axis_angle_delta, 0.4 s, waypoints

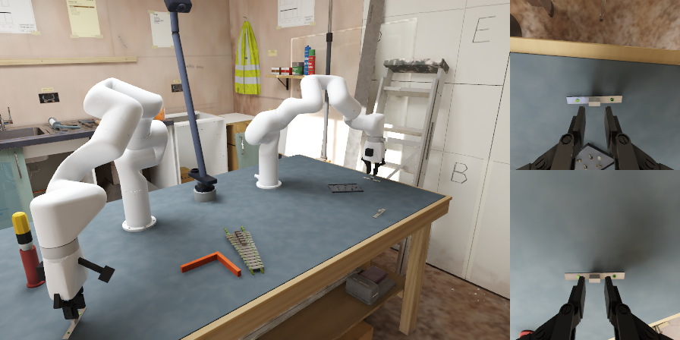R 486 -642 56, 0 1 -100, 81 -59 0, 27. L 352 767 56, 0 0 -100, 100 7 0, 27. Camera 1304 -710 613, -75 58 -31, 61 79 -2

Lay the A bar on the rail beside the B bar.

right position: 0.0 0.0 0.0
left position: -0.2 1.2 -2.5
